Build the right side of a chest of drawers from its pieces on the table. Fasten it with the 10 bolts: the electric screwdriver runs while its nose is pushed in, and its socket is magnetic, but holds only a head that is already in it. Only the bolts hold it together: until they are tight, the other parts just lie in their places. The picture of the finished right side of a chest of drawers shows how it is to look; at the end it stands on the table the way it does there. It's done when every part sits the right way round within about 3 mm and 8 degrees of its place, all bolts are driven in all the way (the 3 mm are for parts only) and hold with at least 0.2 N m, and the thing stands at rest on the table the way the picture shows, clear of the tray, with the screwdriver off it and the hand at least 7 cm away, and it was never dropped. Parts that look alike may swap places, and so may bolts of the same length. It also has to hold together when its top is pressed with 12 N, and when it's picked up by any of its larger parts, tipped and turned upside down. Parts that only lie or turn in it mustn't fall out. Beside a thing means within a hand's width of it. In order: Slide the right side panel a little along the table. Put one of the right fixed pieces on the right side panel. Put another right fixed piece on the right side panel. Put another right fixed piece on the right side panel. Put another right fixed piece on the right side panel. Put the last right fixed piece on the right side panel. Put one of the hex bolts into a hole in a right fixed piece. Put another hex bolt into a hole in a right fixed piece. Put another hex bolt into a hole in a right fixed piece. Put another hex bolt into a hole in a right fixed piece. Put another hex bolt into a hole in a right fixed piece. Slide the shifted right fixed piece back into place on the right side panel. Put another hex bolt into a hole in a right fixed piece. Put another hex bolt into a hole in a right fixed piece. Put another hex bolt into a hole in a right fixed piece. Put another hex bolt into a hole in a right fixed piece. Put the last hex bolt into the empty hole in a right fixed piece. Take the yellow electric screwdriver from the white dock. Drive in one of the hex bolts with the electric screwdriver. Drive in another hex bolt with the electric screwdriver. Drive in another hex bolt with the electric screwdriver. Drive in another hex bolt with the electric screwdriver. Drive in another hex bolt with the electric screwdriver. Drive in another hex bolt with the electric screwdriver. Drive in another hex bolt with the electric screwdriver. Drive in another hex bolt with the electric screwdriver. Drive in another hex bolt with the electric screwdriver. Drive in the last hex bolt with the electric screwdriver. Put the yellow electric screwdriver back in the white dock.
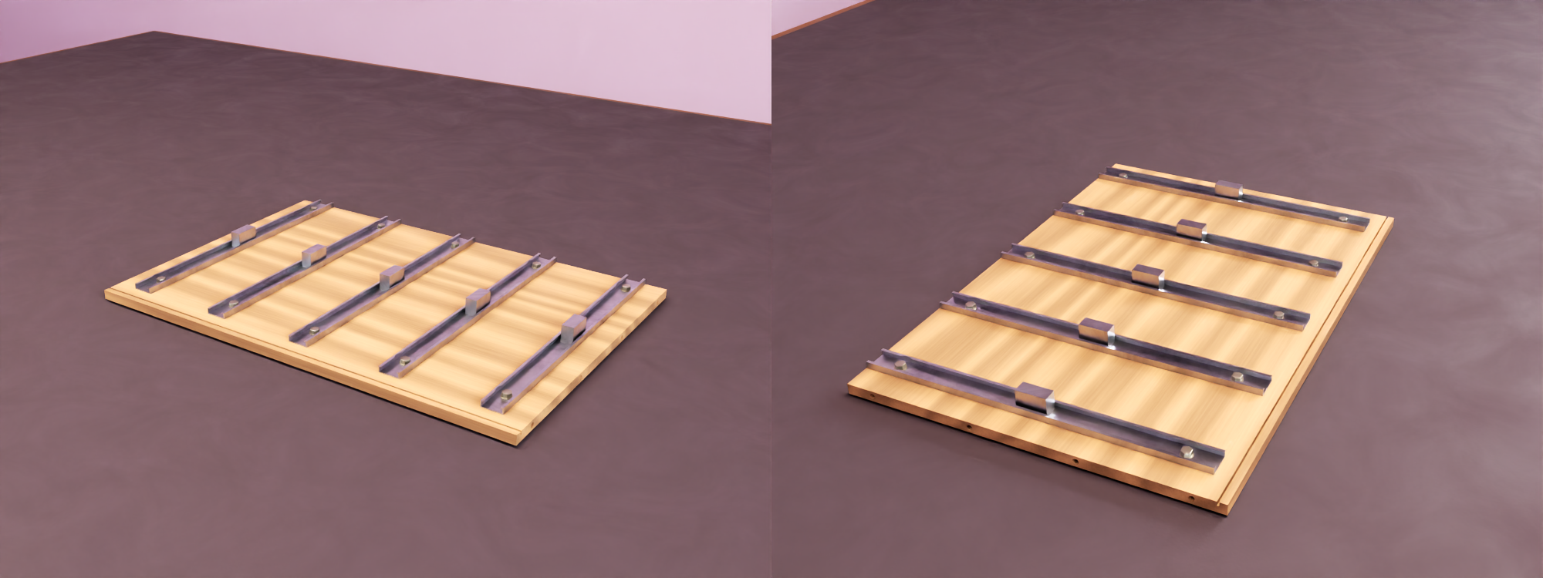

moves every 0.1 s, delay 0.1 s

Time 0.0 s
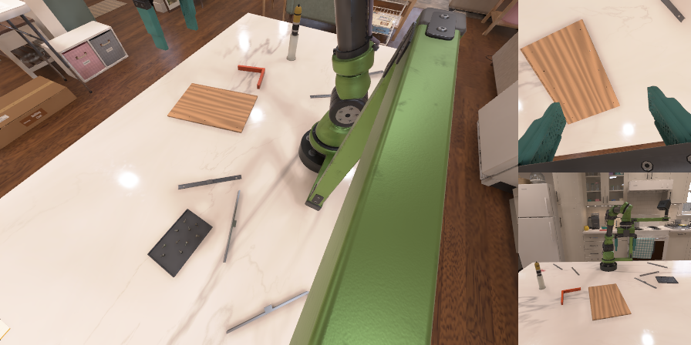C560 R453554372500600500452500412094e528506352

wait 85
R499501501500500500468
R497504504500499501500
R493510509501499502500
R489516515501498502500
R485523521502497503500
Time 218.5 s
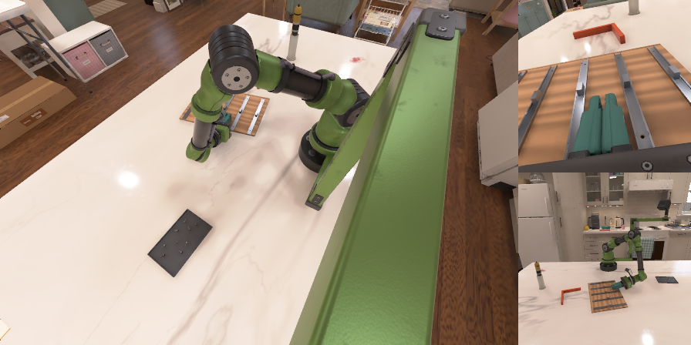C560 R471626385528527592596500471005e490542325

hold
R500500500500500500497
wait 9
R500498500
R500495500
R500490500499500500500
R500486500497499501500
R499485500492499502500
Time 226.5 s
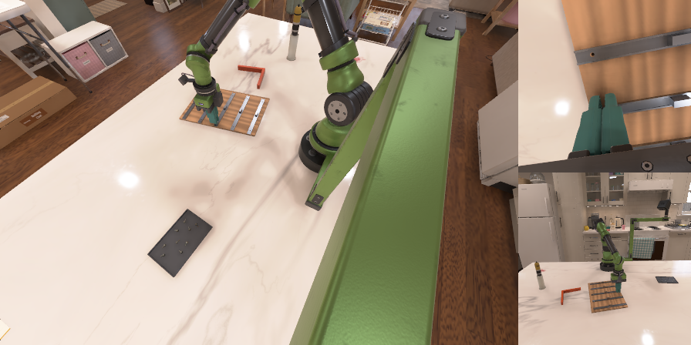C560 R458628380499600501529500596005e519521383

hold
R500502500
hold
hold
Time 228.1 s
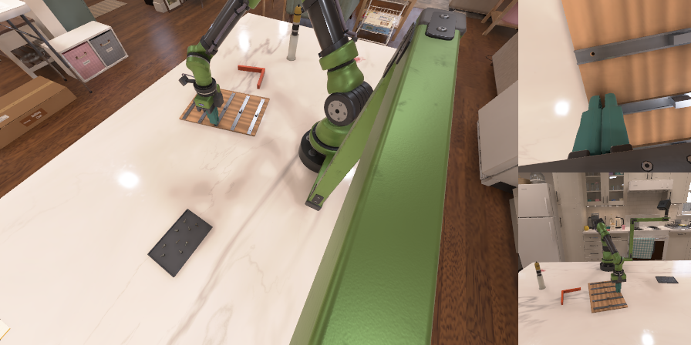C560 R458628380499600501529500596005e519521383

R499502500
hold
R499501501
hold
R500501501
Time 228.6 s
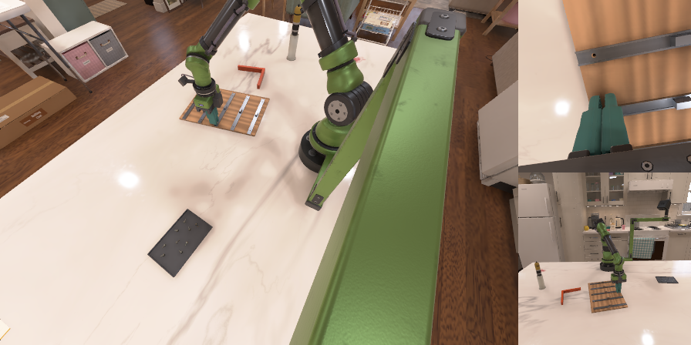C560 R458628380499600501529500596005e518522383

R500501502
R501501502
R501501501
hold
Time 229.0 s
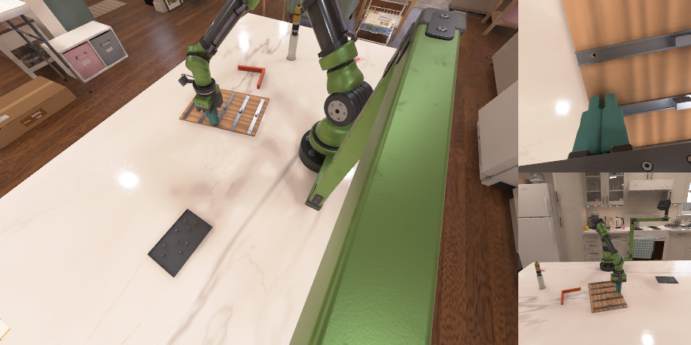C560 R458628380499600500529500596005e519522383

R501502500
hold
R500502500
R500503501500505500500
R500503502500512500500
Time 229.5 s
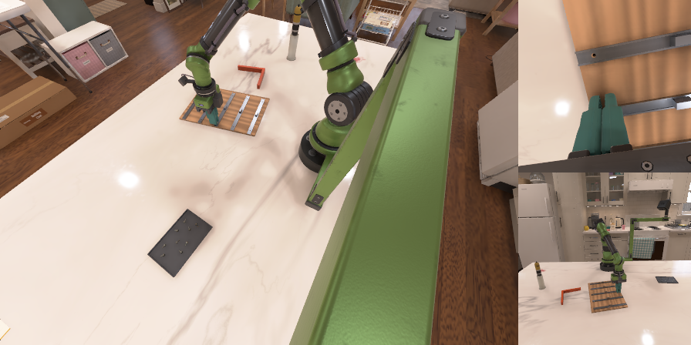C560 R458628380499600501531500595005e518521383

R500502502500522500500
R501502503500531500500
R502502503500537500500
R502501503501539500500
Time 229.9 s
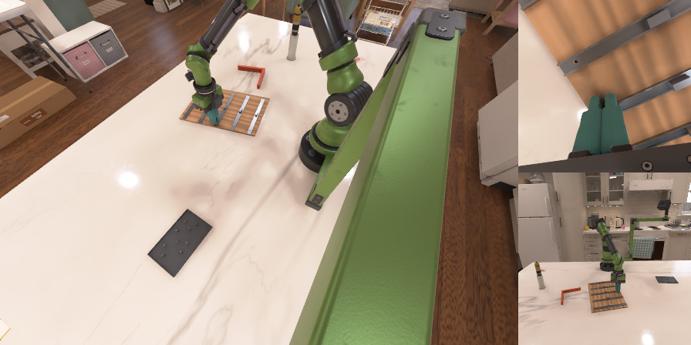C560 R458628381499600500561500579005e518521381

R503501503501540500500
R503501502501541500500
R503501502501541500500
R504501502501540500500
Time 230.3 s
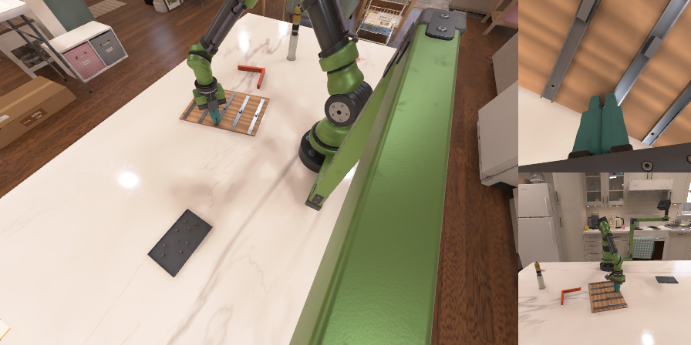C560 R460628382500600501595500532005e517519377

R504501501500540500500
R504502500500541500500
R504501499500541500500
R505501499500540500500
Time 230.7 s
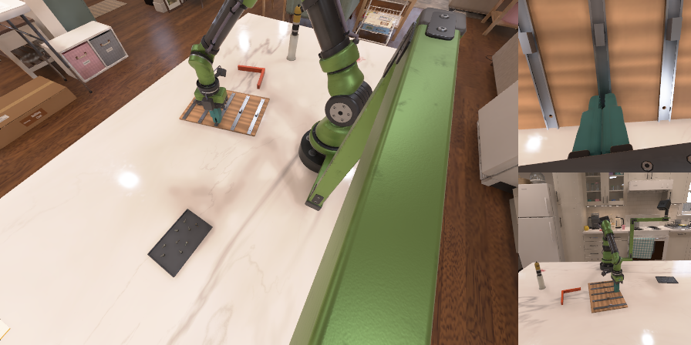C560 R461628382500600501597500474005e516517373

R504501498500540499500
R503501498500540499500
R502501497500541499500
R502501497500540500500
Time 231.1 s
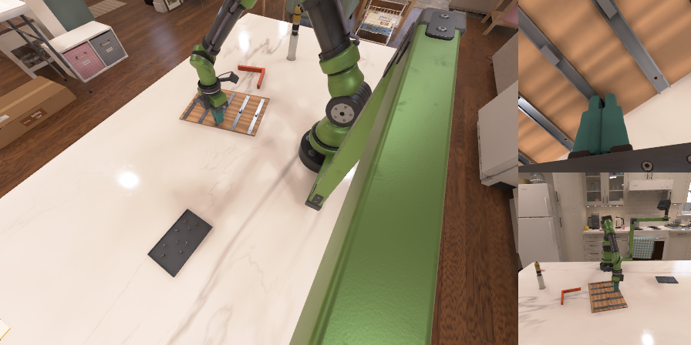C560 R463628381501600501566500425005e516516369

R501501497500540500500
R501501497500540500500
R500501497500540499500
R500501497500540499500
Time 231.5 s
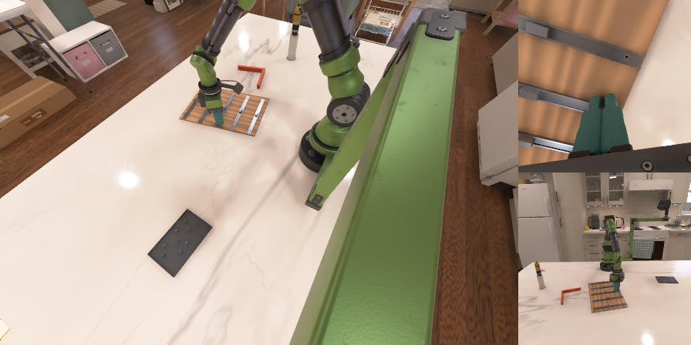C560 R463628379501600500513500401005e514515364

R499501497500540500500
R498500497501540500500
R498500497501540500500
R498500497500540500500
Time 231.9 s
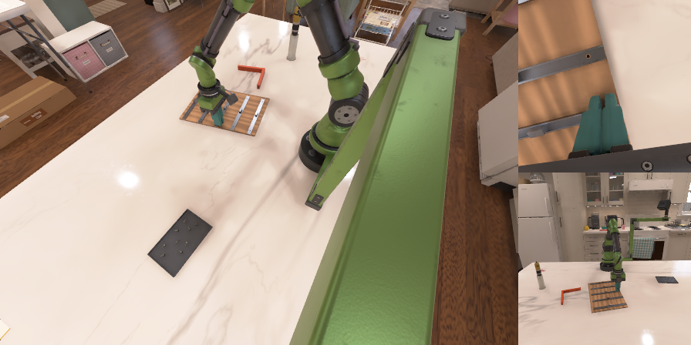C560 R463628378502600500449501414005e512515359

R497500498500540501500
R497500498500540500500
R497500499500540500500
R496500499500540500500
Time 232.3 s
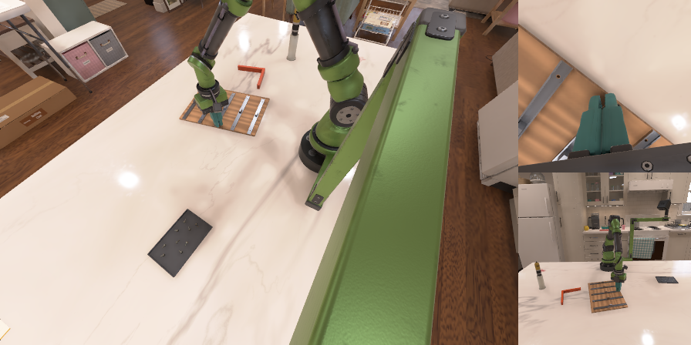C560 R462628377501600498413500450005e511516356

R496501500500540500500
R496501500500540500500
R496501501501540500500
R496501501501540500500
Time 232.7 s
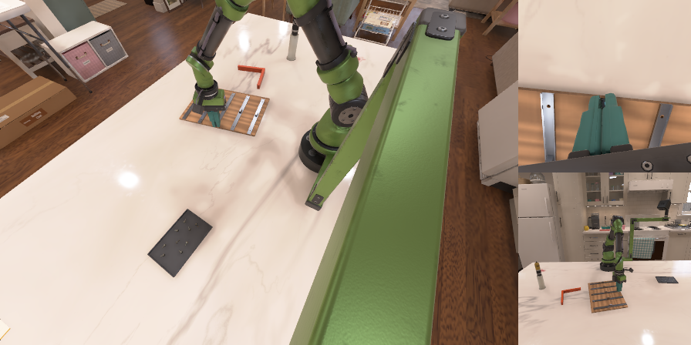C560 R460628376500600498400500507005e509516351

R496501502500540500500
R496501502500540501500
R497501502501540501500
R497501503501539500500
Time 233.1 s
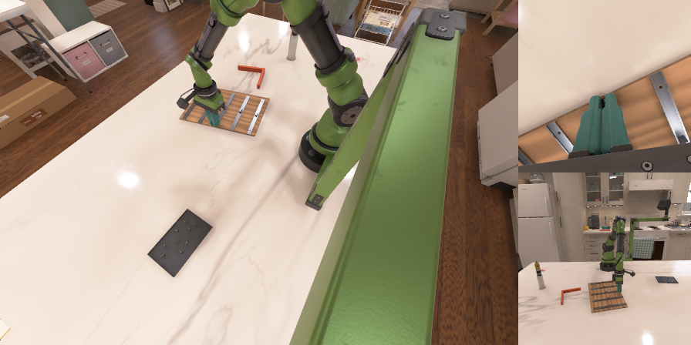C560 R459628377499600498421500562005e507518347

R497501503500539500500
R498501503500540500500
R498501504500540500500
R499501504500540500500
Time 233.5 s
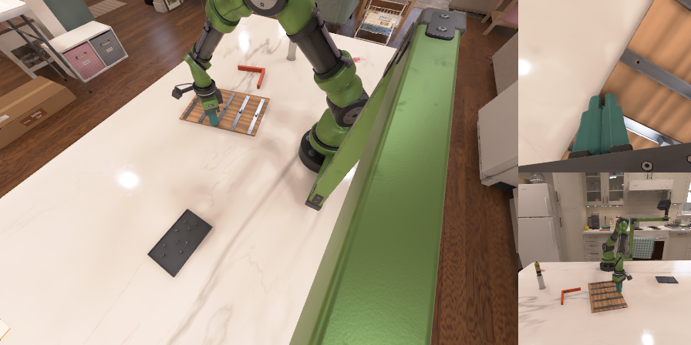C560 R458628378499600499469501595005e504520342

R499501504501540500500
R500501504501539500500
R501501503501538500500
R501501502501536501500
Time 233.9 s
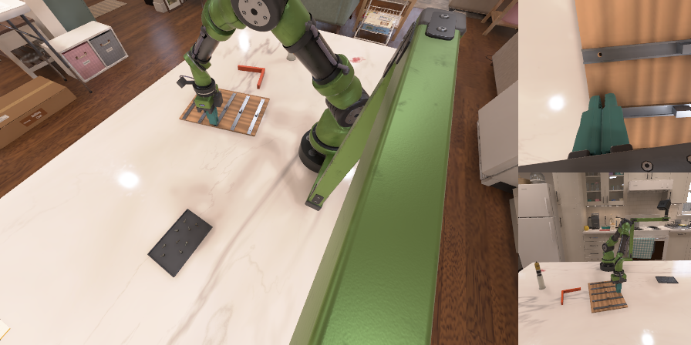C560 R458628380499600500533500594005e501524335

R501501502500532500500
R501501501500528500500
R501501501500523500500
R501501500500517500500
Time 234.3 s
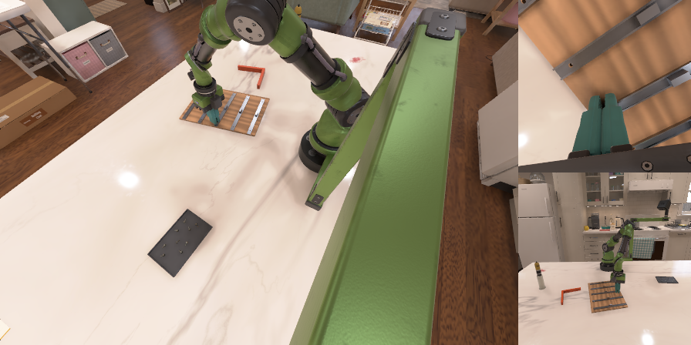C560 R458628381499600501566500575005e500526332

R501501500500510500500
R500500499
hold
hold
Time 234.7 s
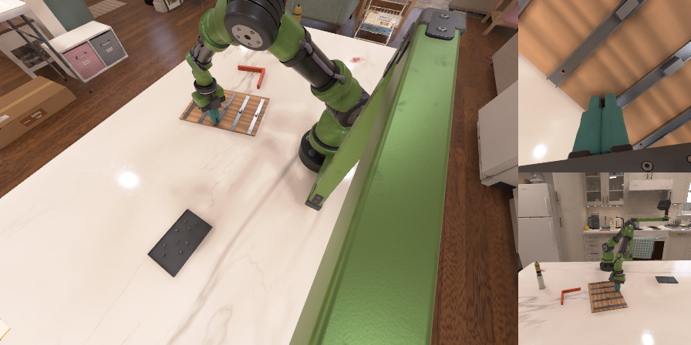C560 R459628381499600502575500566005e499527330

hold
hold
hold
R500500499499500500514
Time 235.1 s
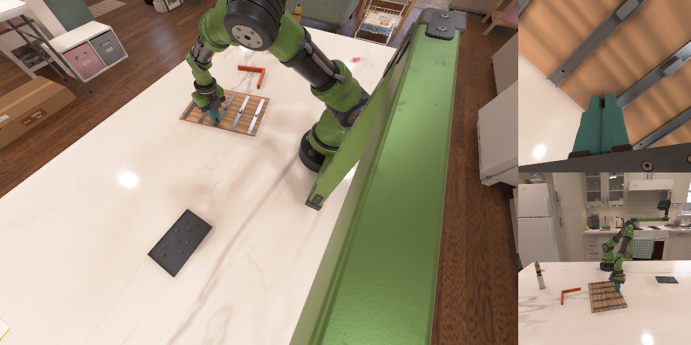C560 R459628381499600502575500566005e499527330

R500500499499500500508
hold
hold
hold
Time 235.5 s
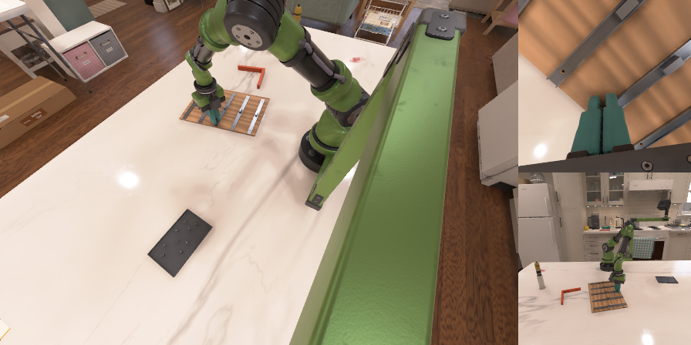C560 R459628381499600501575500566014e499527330

hold
hold
R501498501
R501496500
R502494498
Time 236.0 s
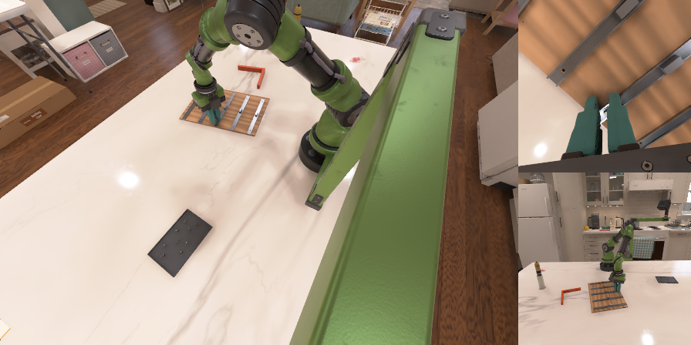C560 R459628381499600501575500566013e500527330

R504493494
R507492491
R508493490
R507495491
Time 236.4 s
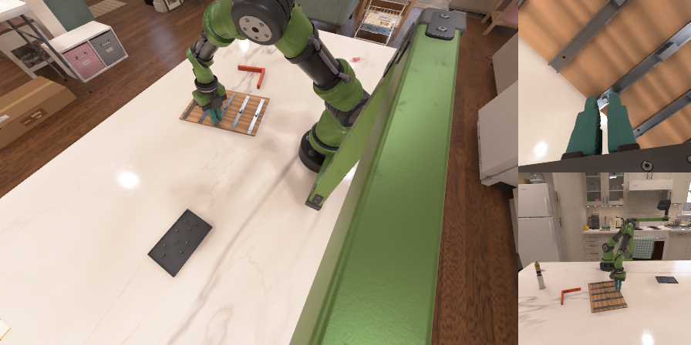C560 R461625378499600501575500566013e502524329

R505496494
R502498497
hold
R500500499
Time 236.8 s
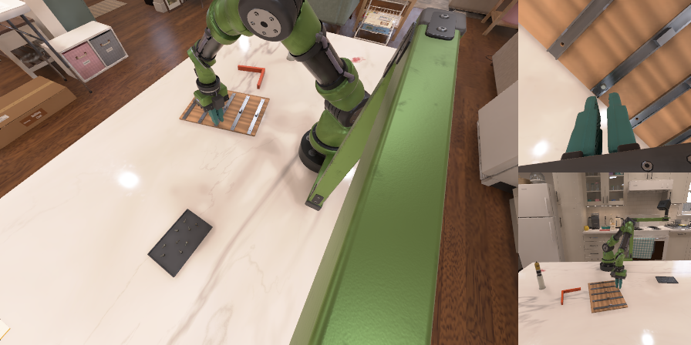C560 R463624376499600501575500566013e505522327

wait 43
R500500500500500500513
R500499500500498500500
R499498499500495500500
R498497496500487500500
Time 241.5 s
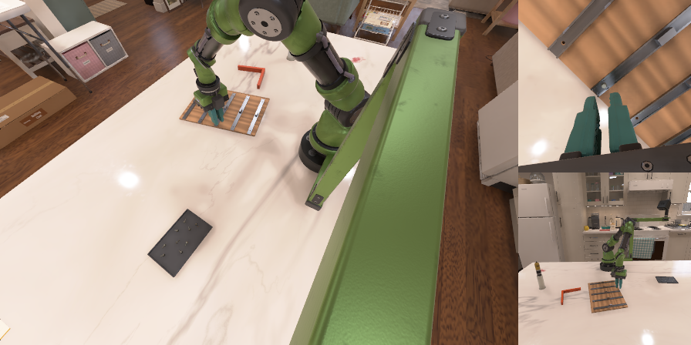C560 R463623376499600501573500569026e505522327

R497496493500479500500
R497495489500470500500
R497495487500462500500
R497496485500458500500
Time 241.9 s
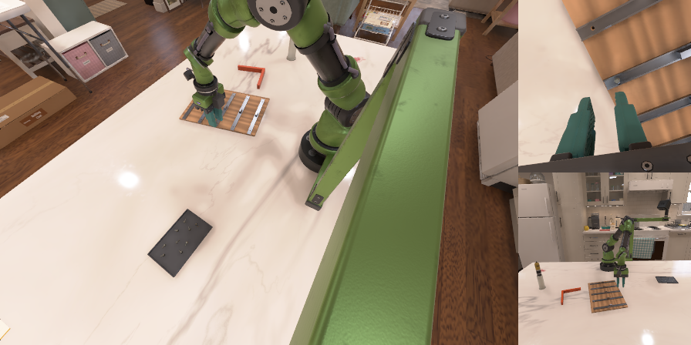C560 R461621372499600500545500589026e508519328

R496496484500457500500
R496496484500457500500
R496497485500456500500
R498498485499456500500
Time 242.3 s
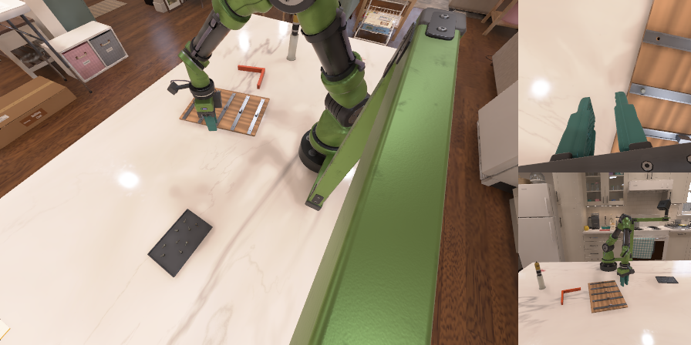C560 R460620365499600500483500599026e512515331

R500497484499456500500
R501497484500457500500
R500498483500457501500
R500498484499457500500
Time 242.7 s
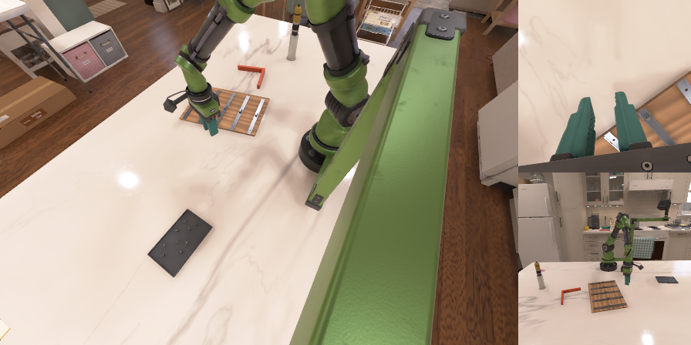C560 R460619359499600499427500568026e515513335

R501498484499456500500
R501498485500456500500
R501498485500456500500
R501498486499457500500
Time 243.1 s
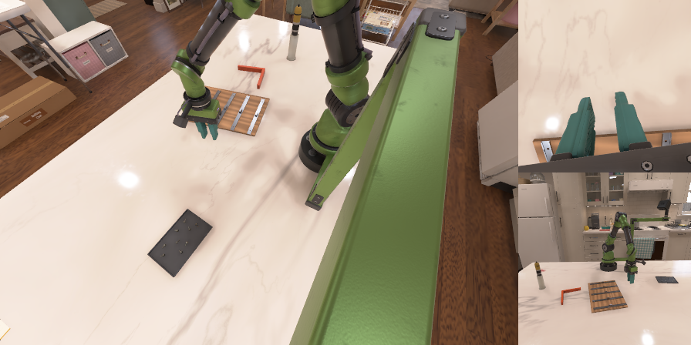C560 R460618351500600498400500502026e518511338

R501498486499457500500
R502498487499456500500
R501498487499456499500
R500499487499456499500
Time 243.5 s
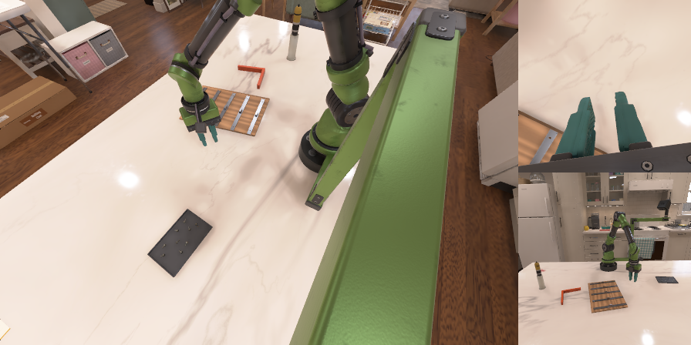C560 R461617346501600497414500448026e519510340

R499499487500457499500
R499498488500457499500
R499498488499456499500
R499499488499456499500
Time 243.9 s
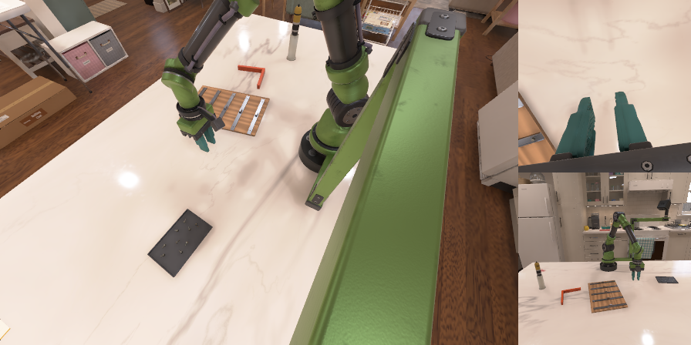C560 R460616340504600499470500404026e518510341

R498499488500456499500
R496498487500457498500
R495498486500457498500
R494499485501456498500
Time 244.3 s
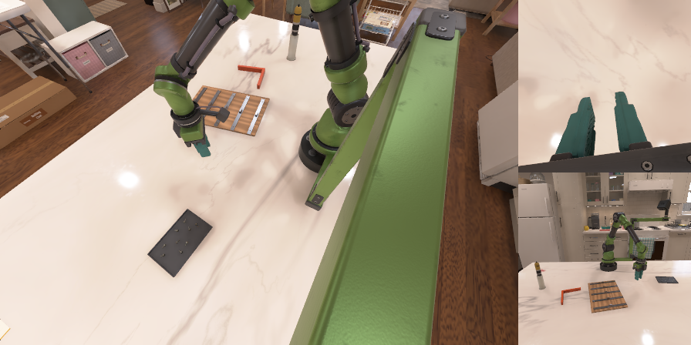C560 R459616335506600502526500403026e517511342

R493499484501456499500
R493499483501457498500
R493500482502457498500
R493501480503457499500
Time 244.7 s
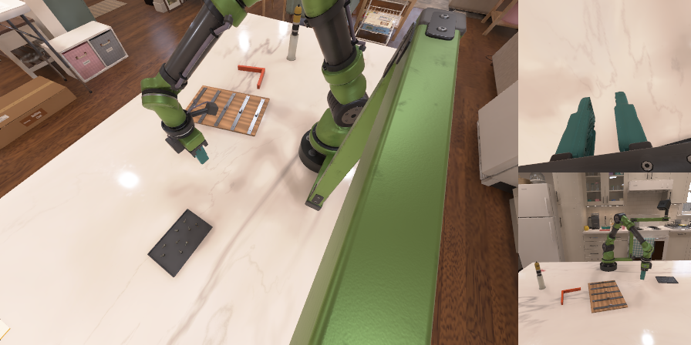C560 R456615329506600508579500438026e514513341

R493501479503457499500
R491501478504457499500
R490502477504457500500e495505488
R490502475504457501500
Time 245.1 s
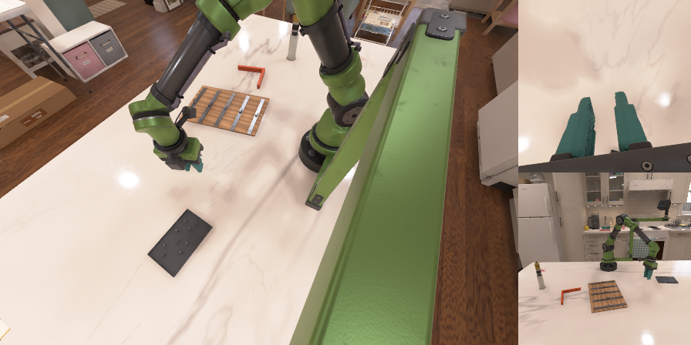C560 R453616319500599515600500498026e511515339

R490502474505457502500
R489502470506458503500
R489503466507459504500
R491505463507460506500
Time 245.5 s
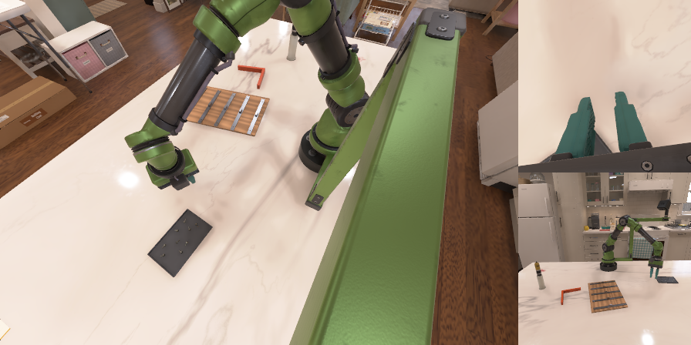C560 R448617307486597519582500557026e509517333

R493506461506461508500
R492508459506464510500
R489509456505468512500
R489510461504475511500
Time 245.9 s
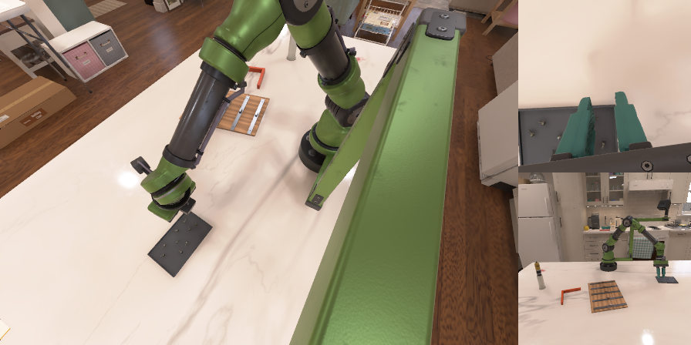C560 R445620290464592515539500592026e509519326

R492512470502482510500
R496510481501489507500e497507491
R499507491500495503500
R500504498
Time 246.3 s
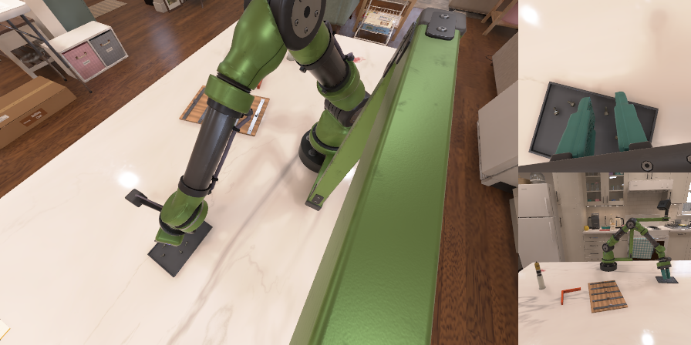C560 R442624279451587508516500599026e508523319

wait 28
R500500500500500500495
hold
R499501500
R499502500
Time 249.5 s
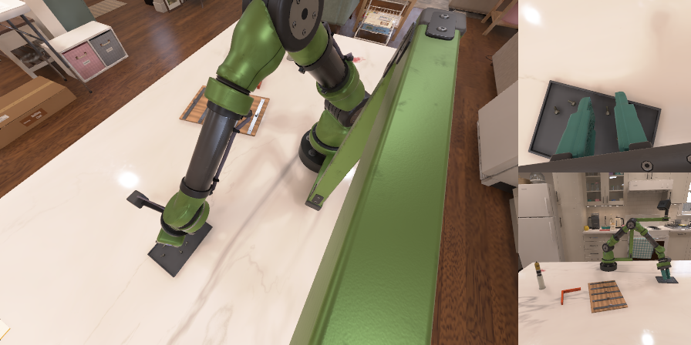C560 R442625279451587507516500599026e507523319

R499503500500499500500
R500503501500499501495
R500503501500499500500
R500503501500499500495
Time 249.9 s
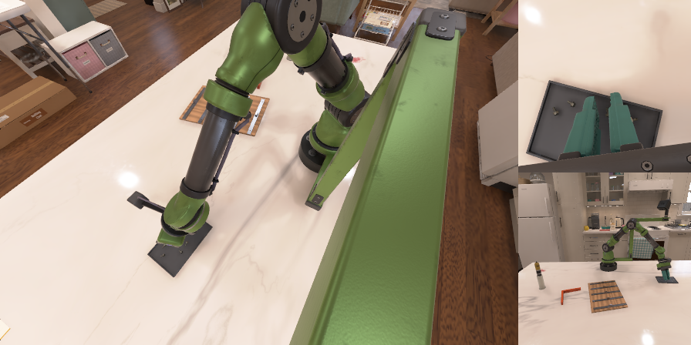C560 R442626279450586507515500599016e507524318

R500504501
R501505501
R500505500
R500504499
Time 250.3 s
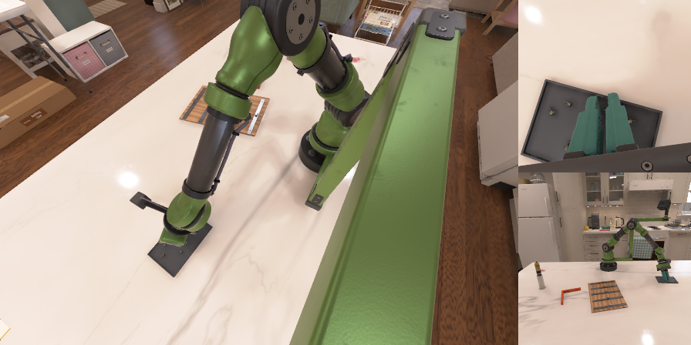C560 R442628279450586507514500599011e506525318

R500502499
R500501500
R500501500
R500501500500500500497
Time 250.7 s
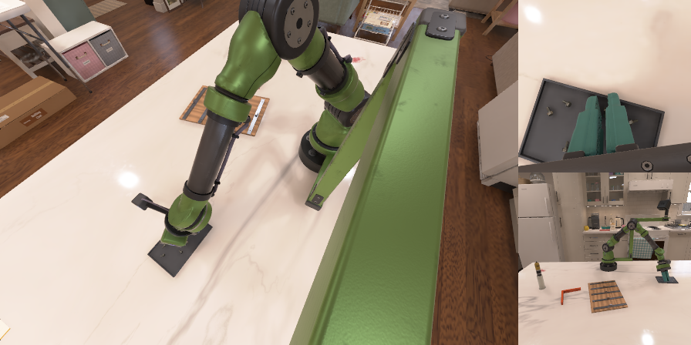C560 R442629279450586507514500599011e506525318

hold
hold
hold
R500500500500500500497
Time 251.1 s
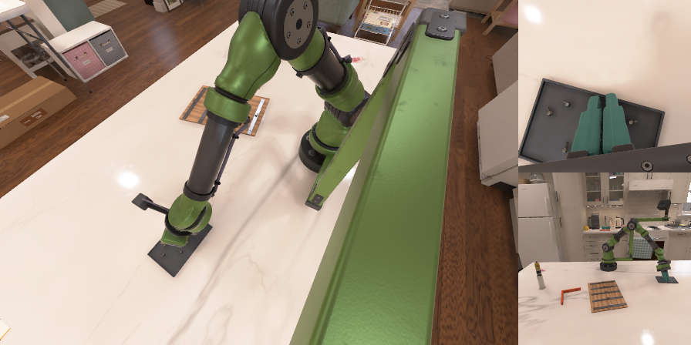C560 R442629279450586507514500599007e506525318

hold
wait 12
R500498500
R501495499
R501490502500501499500
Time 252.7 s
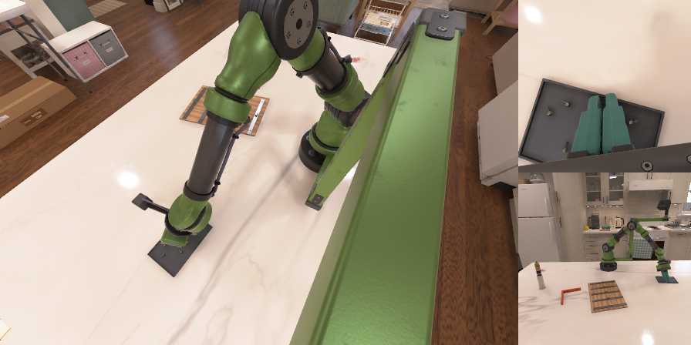C560 R442628279450586507514500599006e506525318

R502486507500503498500
R503484516499507496500
R506485525498511494500
R508486535497516493500
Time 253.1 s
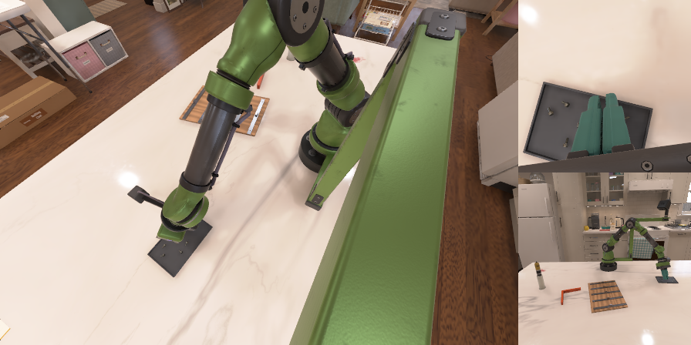C560 R443622284454588509521501598006e508520323

R509487543497520491500
R511489547496523491500
R513492550495524493500
R514495550494524495500
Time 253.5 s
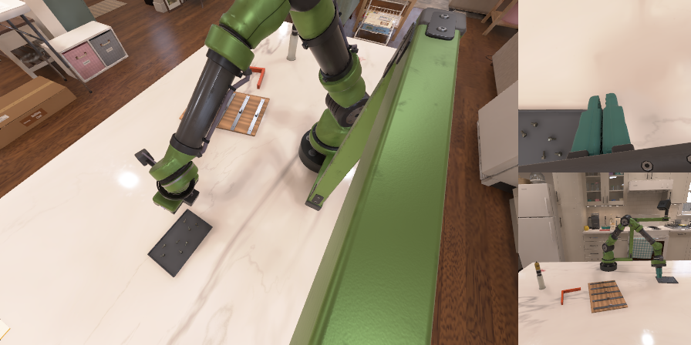C560 R447617302469594515549502587006e512515334

R514497550495524496500
R514499550495523498500
R516500551496523500500
R516499552497524501500
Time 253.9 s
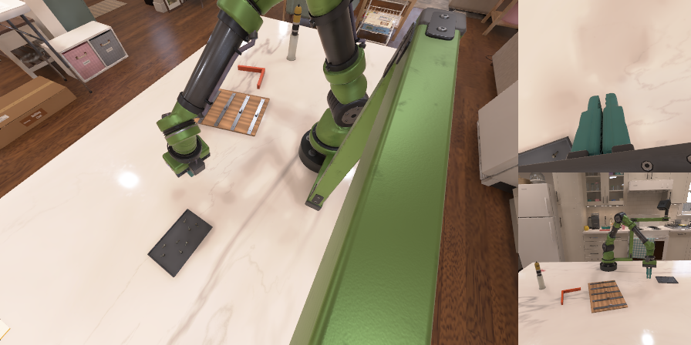C560 R453616321478596517573505568006e517511341

R515499552498524502500
R514500552499524504500
R514501552501524505500
R514502552503525505500
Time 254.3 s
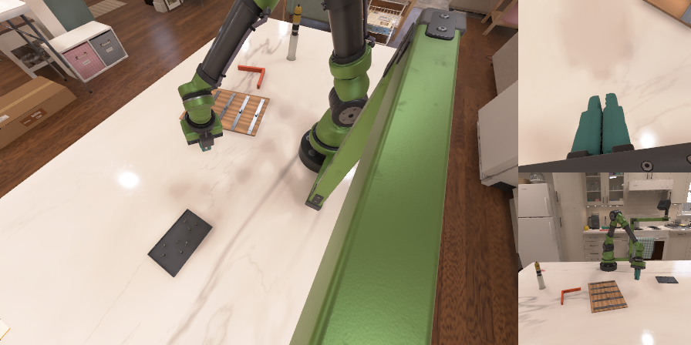C560 R460616346480596521593512534006e525506347

R514504551504525506500
R514505550506525506500
R515505548508525506500
R514507546510525505500
